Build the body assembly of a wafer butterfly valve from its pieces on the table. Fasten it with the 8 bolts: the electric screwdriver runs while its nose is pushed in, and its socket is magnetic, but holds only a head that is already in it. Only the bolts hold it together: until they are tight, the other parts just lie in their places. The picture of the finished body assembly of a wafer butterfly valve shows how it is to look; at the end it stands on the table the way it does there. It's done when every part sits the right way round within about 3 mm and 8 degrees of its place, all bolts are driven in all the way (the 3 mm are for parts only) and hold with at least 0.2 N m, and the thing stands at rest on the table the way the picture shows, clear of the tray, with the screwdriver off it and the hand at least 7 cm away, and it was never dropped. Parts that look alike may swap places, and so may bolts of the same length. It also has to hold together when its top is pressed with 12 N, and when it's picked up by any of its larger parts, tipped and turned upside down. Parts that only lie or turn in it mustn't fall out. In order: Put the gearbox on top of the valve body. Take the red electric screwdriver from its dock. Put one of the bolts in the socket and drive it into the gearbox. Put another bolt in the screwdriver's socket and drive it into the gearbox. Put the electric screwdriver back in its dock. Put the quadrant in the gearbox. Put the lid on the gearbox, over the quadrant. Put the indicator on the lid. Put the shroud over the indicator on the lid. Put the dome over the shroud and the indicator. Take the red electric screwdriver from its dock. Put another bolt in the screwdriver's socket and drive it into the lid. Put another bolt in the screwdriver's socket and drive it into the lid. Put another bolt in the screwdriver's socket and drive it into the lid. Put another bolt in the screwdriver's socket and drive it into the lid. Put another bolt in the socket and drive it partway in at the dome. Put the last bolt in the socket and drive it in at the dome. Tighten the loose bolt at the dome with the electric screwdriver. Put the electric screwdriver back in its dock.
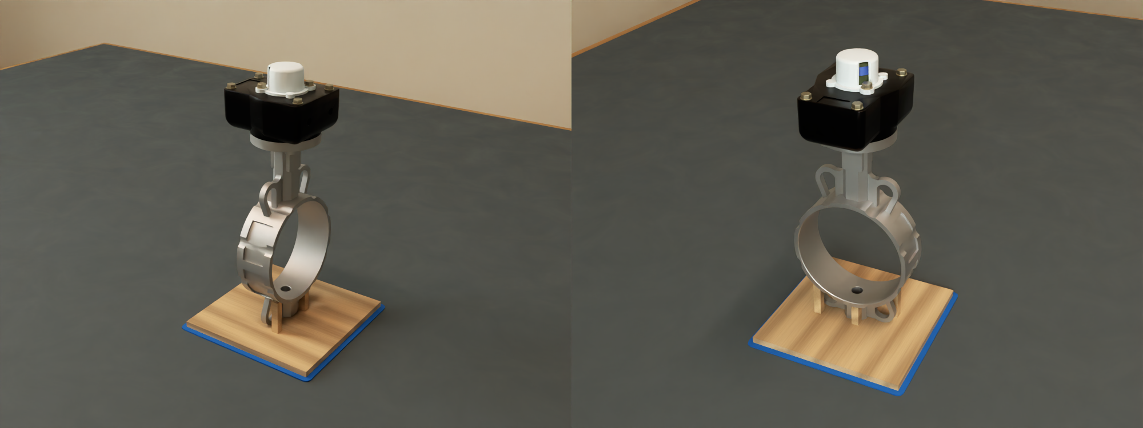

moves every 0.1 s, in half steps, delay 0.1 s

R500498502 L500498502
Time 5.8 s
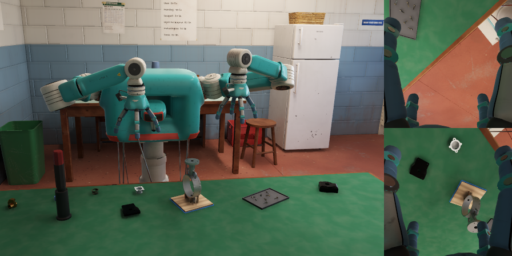C515 R452585539500600500599500516126t500427623i572500623m500572623r428500623e384555543 L541577564500600500401500485127t500573623i573500623m500427623r427500623e593546610

hold
R500496502 L500496502
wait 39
E493504
E471516
E439533
E410548
E394556
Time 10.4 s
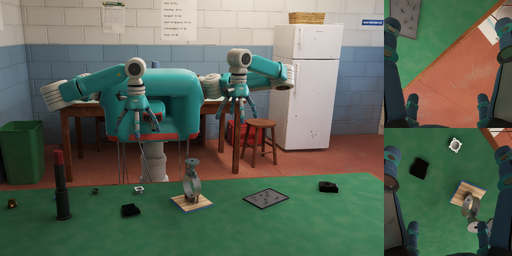C515 R452585539500600500599500516126t500427623i572500623m500572623r428500623e384555543 L541577564500600500401500485127t500573623i573500623m500427623r427500623e593546610

E398554
E422542
hold
hold
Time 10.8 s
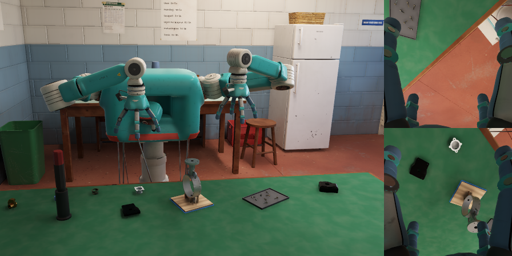C515 R452585539500600500599500516126t500427623i572500623m500572623r428500623e384555543 L541577564500600500401500485127t500573623i573500623m500427623r427500623e593546610

hold
hold
hold
hold
hold
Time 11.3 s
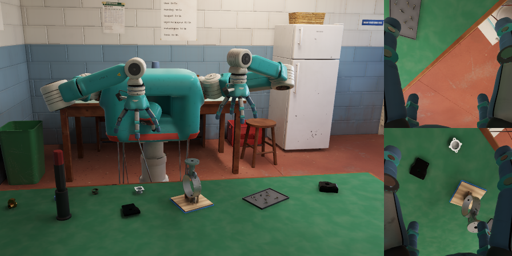C515 R452585539500600500599500516126t500427623i572500623m500572623r428500623e384555543 L541577564500600500401500485127t500573623i573500623m500427623r427500623e593546610

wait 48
E509500
E531500
E562500
E595500
E623500
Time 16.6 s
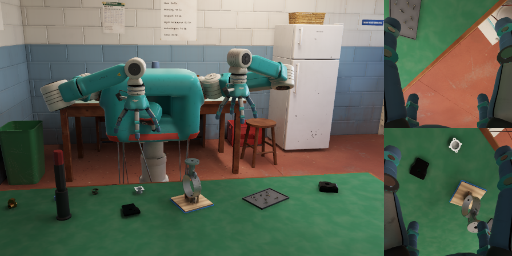C515 R452585539500600500599500516126t500427623i572500623m500572623r428500623e384555543 L541577564500600500401500485127t500573623i573500623m500427623r427500623e593546610

E641500
E646500
E638500
E619500
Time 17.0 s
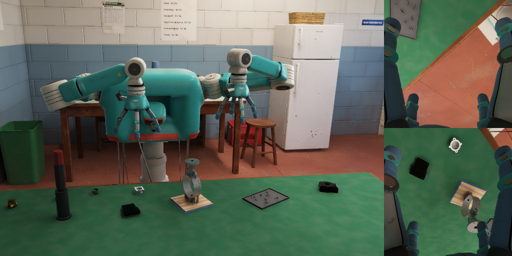C515 R452585539500600500599500516126t500427623i572500623m500572623r428500623e384555543 L541577564500600500401500485127t500573623i573500623m500427623r427500623e593546610

E589500
E554500
hold
hold
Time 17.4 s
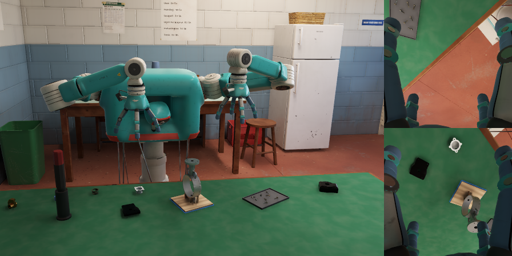C515 R452585539500600500599500516126t500427623i572500623m500572623r428500623e384555543 L541577564500600500401500485127t500573623i573500623m500427623r427500623e593546610

hold
hold
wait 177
R499494502 L500494503
R499482502 L500484503
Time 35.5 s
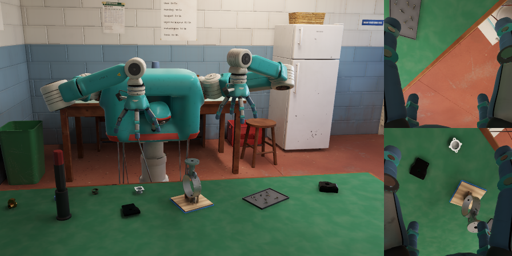C515 R452584539499600500599500516126t500427623i572500623m500572623r428500623e384555543 L541577564500600500401500485127t500573623i573500623m500427623r427500623e593546610

R500468503 L499468502
R500454503e502464504 L499454502e498476493
R500444503e501450506 L499442502e499460494
R499436502e501442506 L500436503e501450496
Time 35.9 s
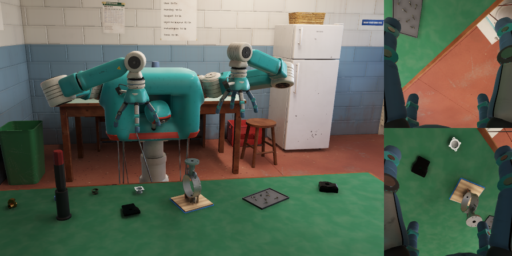C515 R452576539500600500599500516126t500427623i572500623m500572623r428500623e384548543 L541568564500600500401500485127t500573623i573500623m500427623r427500623e592540609

R500434503e501442506 L499434504e501448496
R499432502e502440504 L499434502e501444493
R499434502e502442504 L500434500e501444493
R499438502e502446504 L499438502e503448493
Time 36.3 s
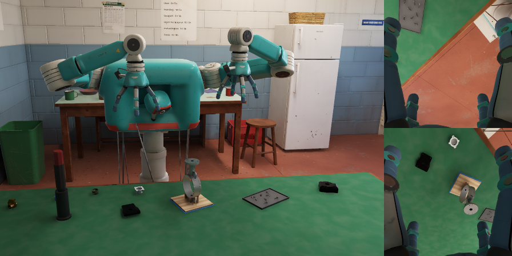C515 R452564539499600500599500516126t500427623i572500623m500572623r428500623e385538544 L541556564500600500401500485127t500573623i573500623m500427623r427500623e591532609

R502448501 L499448502e505456491
R502460501 L502460501e506468492
R499476502 L502474501e506482492
R499488502e503500500
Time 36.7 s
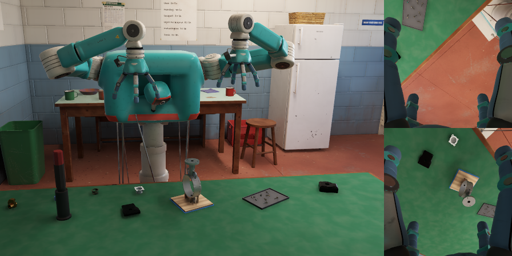C515 R452554539500600500599500516126t500427623i572500623m500572623r428500623e385526545 L541546564500600500401500485127t500573623i573500623m500427623r427500623e591522608

Le504502495
Re504510498
Le504490498
Re501506498
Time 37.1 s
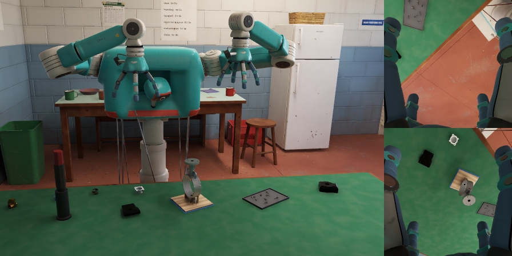C515 R452553539500600501599500516126t500427623i572500623m500572623r428500623e385527545 L541546564500600500401500485127t500573623i573500623m500427623r427500623e591522607

hold
hold
R502492501 B500500502
R505494504 L502494507 B500500507
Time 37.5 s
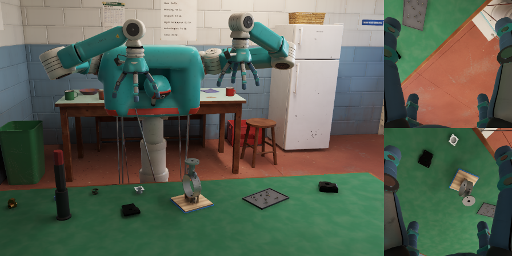C515 R452554539500600500599500516126t500427623i572500623m500572623r428500623e385528545 L541546564500600500401500485127t500573623i573500623m500427623r427500623e591523607

R510496503500496500500 L507496513500496500500 B500500514
R517498504500494500500 L515498520500494500500 B500500522
R522496505500494500500 L518496523500494500500 B500501528
R523496504500494500500 L517496523500494500500 B500502533
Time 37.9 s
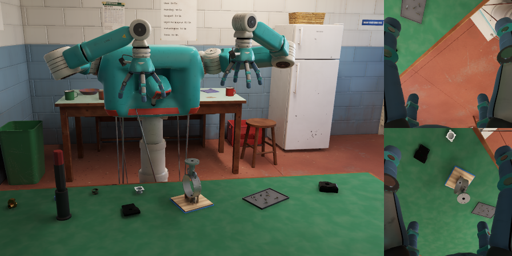C515 R459554540500600501597500523126t500427623i572500623m500572623r428500623e390528542 L546546571500600500403500478127t500573623i573500623m500427623r427500623e593523614

R523496504499494499500 L515498519 B500503538
R523498505499496499500 L515498519500496500500 B500504543
R524498504500496500500 L516496518500494500500 B500506548
R522498506500494500500 L516496520500494500500 B500507554
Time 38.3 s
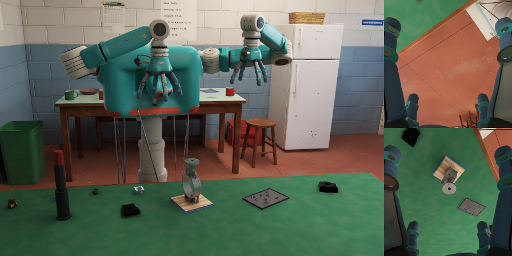C515 R477554542500600500592500540126t500427623i572500623m500572623r428500623e410527535 L557546588500600500408500460127t500573623i573500623m500427623r427500623e596521642

R522496507 L515498521500496500500 B500509558
R522496511500496500500 L513498523500496500500 B501511561
R520496510500496500500 L512496521500496500500 B501513565
R518496510500496500500 L512496518500496500500 B501515569
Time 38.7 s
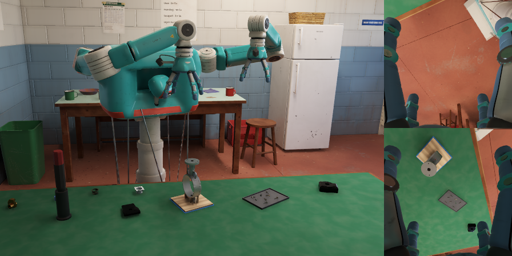C515 R495554549500600500583500556126t500427623i572500623m500572623r428500623e427526531 L565546609500600500417500444127t500573623i573500623m500427623r427500623e593520666

R518496511 L510496517 B502517572
R518496513498496501500 L508496520500496500500 B503520576
R517498514 L509498520 B504522576
R512498510500498500500 L508498516 B504525575
